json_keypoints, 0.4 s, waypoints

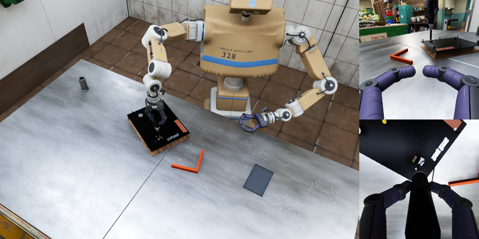R 482 -401 186, 1 1 -100, 40 92 2, 22, tips 0 -18 145, 0 21 146. L 413 6 110, 34 -94 -3, -94 -34 0, 9, tips 0 13 130, 0 -13 131. Base. Camera 1417 -209 1270, -66 -6 -75, -8 100 0
{"right": {"points": [480.9, -402.8, 305.6, 474.1, -420.5, 185.2, 490.9, -381.9, 186.0], "thumb": [0.0, -17.8, 145.2], "index": [0.0, 21.0, 146.0]}, "left": {"points": [372.1, 119.1, 113.9, 399.2, 1.3, 109.8, 426.9, 11.4, 109.8], "thumb": [0.0, 13.3, 130.2], "index": [0.0, -12.8, 130.6]}, "base": [0.0, 0.0, 0.000]}

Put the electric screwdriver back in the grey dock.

{"right": {"points": [482.1, -403.2, 305.1, 478.2, -414.4, 184.9, 489.3, -388.8, 185.4], "thumb": [0.0, 11.2, 129.3], "index": [0.0, -19.5, 123.8]}, "left": {"points": [372.0, 118.8, 113.9, 399.1, 1.0, 109.9, 426.8, 11.1, 109.9], "index": [0.0, -12.9, 130.6]}}
